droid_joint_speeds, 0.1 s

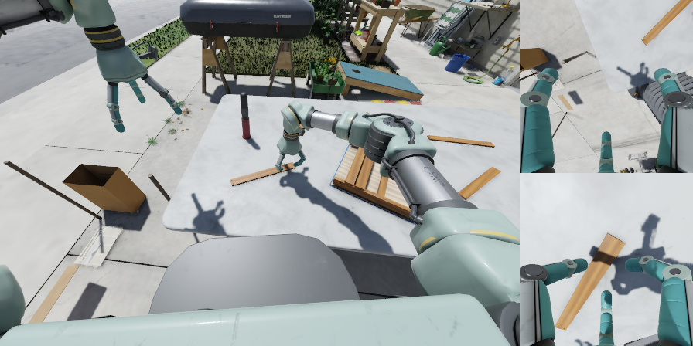R joints 82 21 -98 66 -121 93 1, 603 -146 801, -1 -1 -100, -96 -29 1, 60, tips 0 -38 140, 33 19 139, -33 19 139. L joints 120 39 -109 77 -107 118 -94, 553 283 1097, 0 0 -100, 0 -100 0, 142, tips 0 82 147, 71 -41 147, -71 -41 147. Torso joints 330. Base. Head -3 51. Camera 104 -3 1359, 63 -4 -78, -5 -100 0

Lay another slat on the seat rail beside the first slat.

[0.00, 0.00, 0.00, 0.00, 0.00, 0.00, 0.00, 0.57, 0.000, 0.000, 0.000, 0.000, 0.000, 0.000, 0.000, 0.000, 0.000, 0.00, 0.00, 0.00, 0.00, 0.00, 0.00, 0.00, 0.00, 0.000, 0.000, 0.000, 0.000, 0.000, 0.000, 0.000, 0.000, 0.000, 0.000, 0.000, 0.000, 0.00, 0.00, 0.00]
